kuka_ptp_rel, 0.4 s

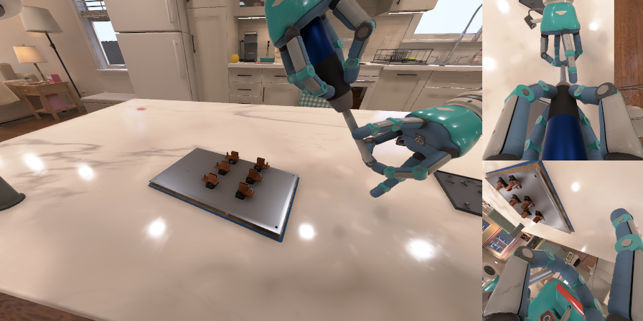R joints 24 42 -17 103 100 -86 -155, 390 -181 109, -17 80 -58, -98 -20 0, 0, tips 0 -5 110, 75 0 122, 0 6 110, -75 0 122. L joints 81 25 -60 92 -84 67 -54, 411 -95 229, -13 -60 -79, -63 -57 53, 23, tips 0 19 121, 18 0 121, 0 -18 121, -19 0 122. Torso joints 412. Base. Camera 166 7 263, 83 7 -56, 8 -100 0

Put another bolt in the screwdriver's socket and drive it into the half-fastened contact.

L: PTP_REL {A1 -0.22, A2 -0.30, A3 -0.21, A4 0.01, A5 -0.46, A6 -0.46, A7 -0.36}
L: GRIP(8.9)
